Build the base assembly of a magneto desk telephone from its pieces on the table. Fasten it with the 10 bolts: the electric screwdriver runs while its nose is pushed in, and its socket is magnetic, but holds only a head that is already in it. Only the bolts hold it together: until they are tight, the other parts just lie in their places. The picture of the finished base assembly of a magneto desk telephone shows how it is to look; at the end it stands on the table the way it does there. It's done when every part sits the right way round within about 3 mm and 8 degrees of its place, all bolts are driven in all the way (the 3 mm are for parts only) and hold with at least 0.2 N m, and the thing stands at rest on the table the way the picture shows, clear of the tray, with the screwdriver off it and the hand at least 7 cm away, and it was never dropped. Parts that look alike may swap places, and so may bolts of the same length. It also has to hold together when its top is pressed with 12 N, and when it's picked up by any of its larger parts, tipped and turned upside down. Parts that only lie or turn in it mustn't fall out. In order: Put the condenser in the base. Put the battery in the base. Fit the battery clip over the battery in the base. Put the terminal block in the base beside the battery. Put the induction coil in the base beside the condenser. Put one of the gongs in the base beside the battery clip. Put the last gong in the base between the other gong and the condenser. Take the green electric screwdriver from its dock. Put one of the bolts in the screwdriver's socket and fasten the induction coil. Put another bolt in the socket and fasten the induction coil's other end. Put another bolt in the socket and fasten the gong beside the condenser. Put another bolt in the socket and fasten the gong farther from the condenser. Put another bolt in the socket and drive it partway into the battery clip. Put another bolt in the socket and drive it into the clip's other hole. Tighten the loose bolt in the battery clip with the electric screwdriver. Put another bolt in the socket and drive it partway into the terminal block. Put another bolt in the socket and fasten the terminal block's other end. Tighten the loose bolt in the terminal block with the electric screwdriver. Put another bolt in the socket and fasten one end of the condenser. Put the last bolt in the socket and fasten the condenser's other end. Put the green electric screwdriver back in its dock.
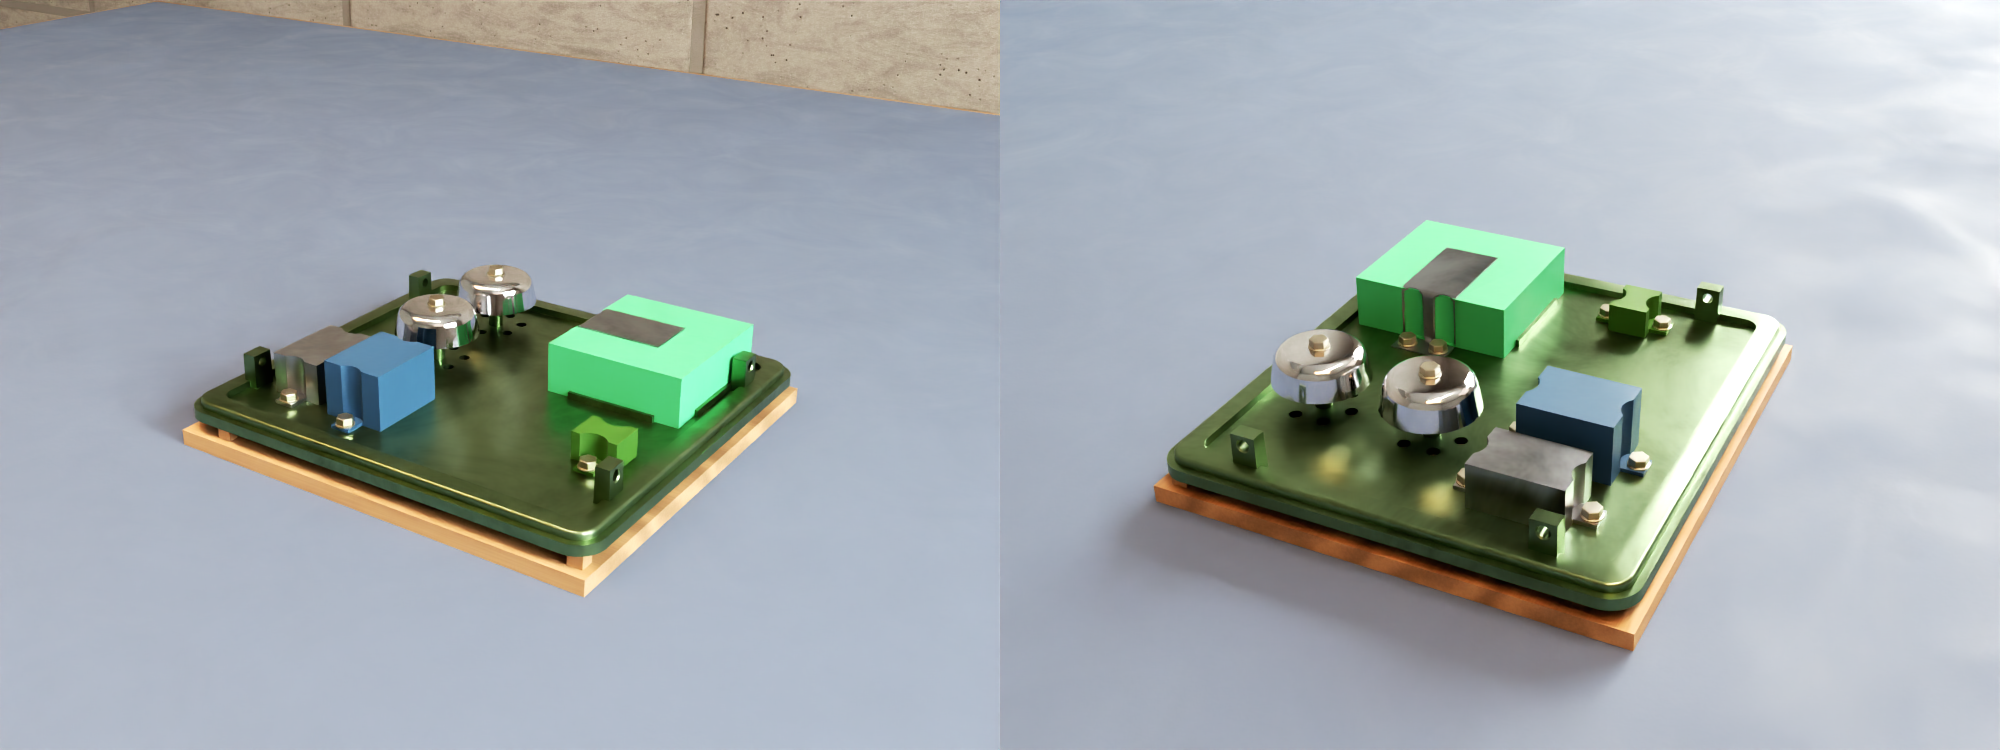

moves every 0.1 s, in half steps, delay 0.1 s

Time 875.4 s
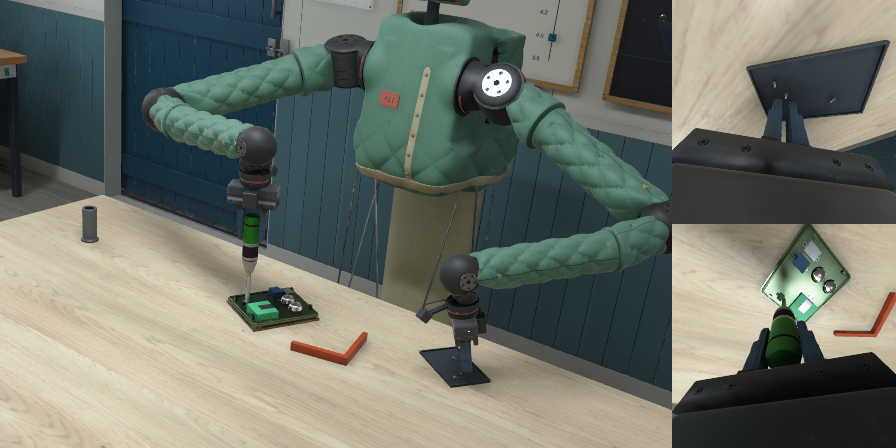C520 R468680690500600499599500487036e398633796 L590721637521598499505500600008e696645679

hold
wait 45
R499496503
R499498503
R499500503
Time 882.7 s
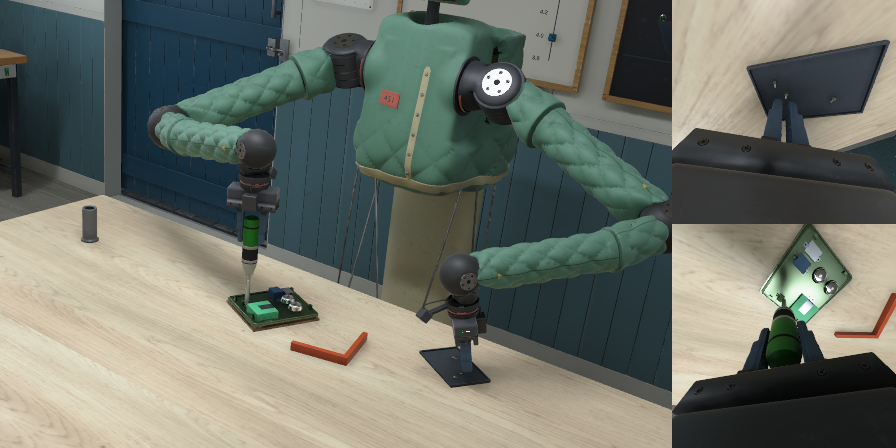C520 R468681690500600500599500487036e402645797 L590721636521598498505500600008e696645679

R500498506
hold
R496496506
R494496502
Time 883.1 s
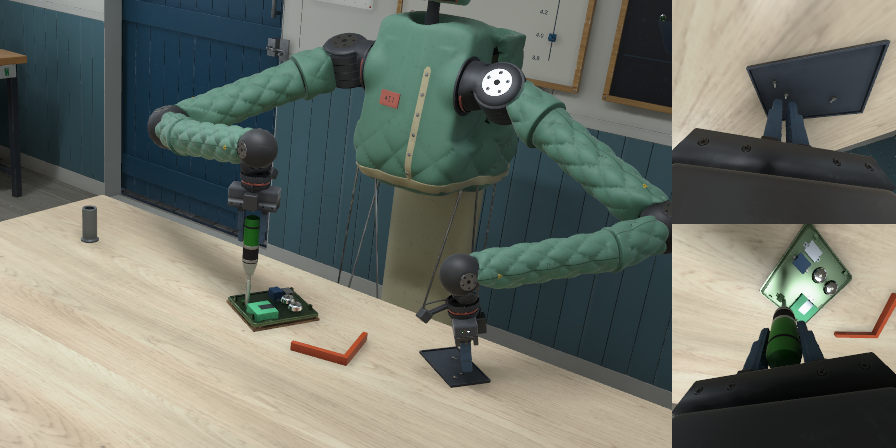C520 R468681690499600499599500487036e402645797 L590721637521598498505500600008e696645679

R494498500
R497498499
R499496498
R502498499
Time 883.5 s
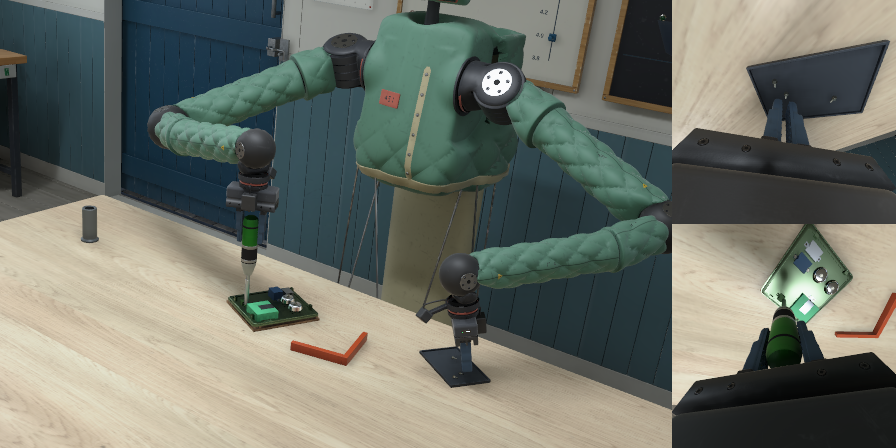C520 R467681690500600499599500487036e402645797 L590721637521598498505500600008e696645679

R504498500
R505496502
R504496505
R500498504
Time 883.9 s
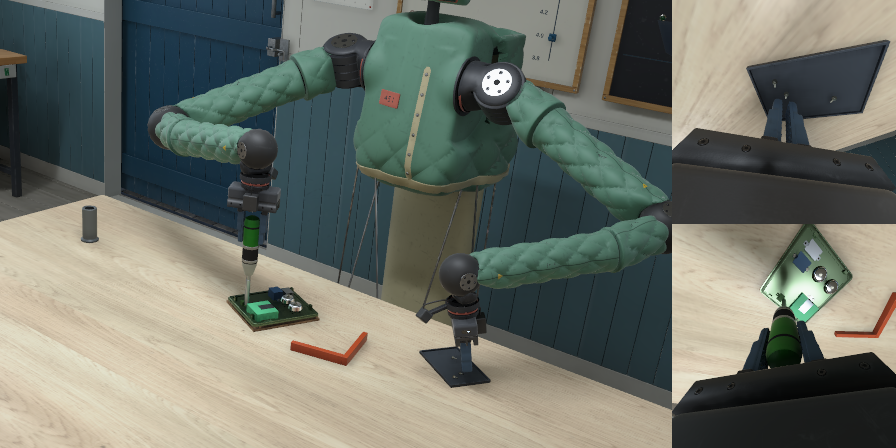C520 R468681690499600499599501487036e402645796 L590722636521598498505500600008e696645679

R498498505
hold
hold
hold
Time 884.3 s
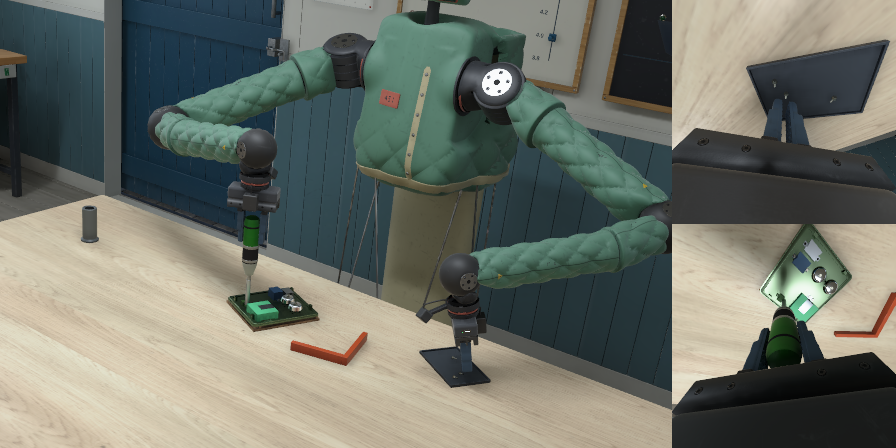C520 R468681690500600499599500487036e402645797 L590721637521598498505500600008e696645679

hold
Re530564494
hold
R500502504
R495494504
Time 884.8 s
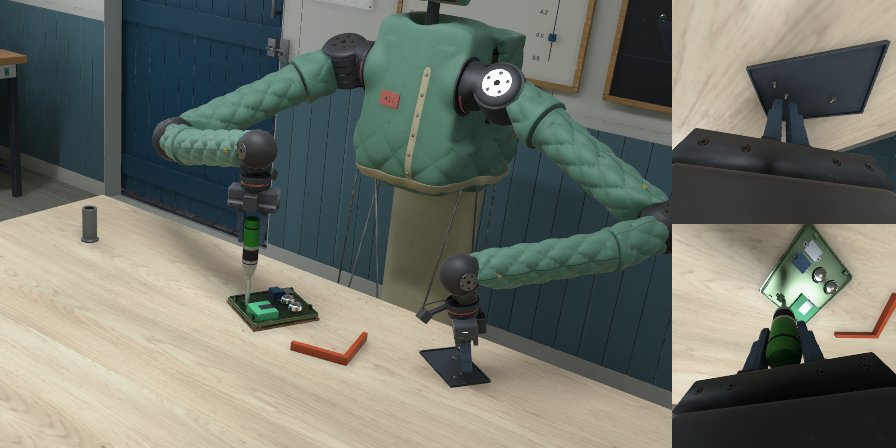C520 R468681690500600499599500487036e405653797 L590722637521598499505500600008e696645679

hold
R497498503
R500498500
R501498497
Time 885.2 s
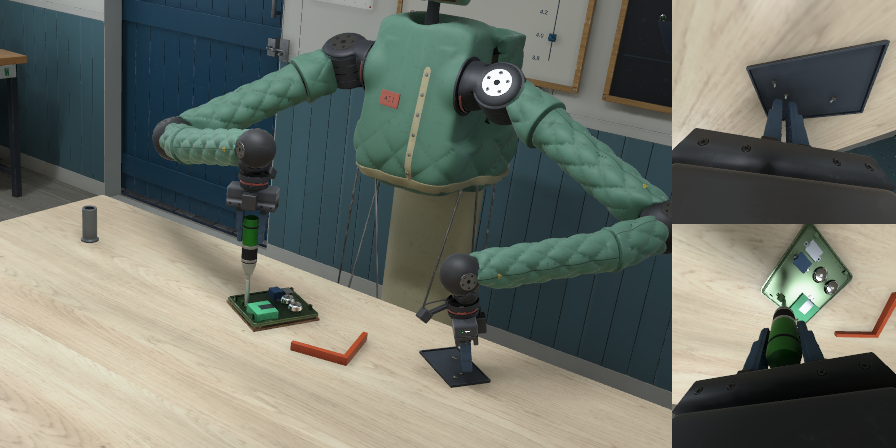C520 R467681690500600499599500487036e405653798 L590721637521598498505500600008e696645679

R502498499
R503498501
R504498505
hold
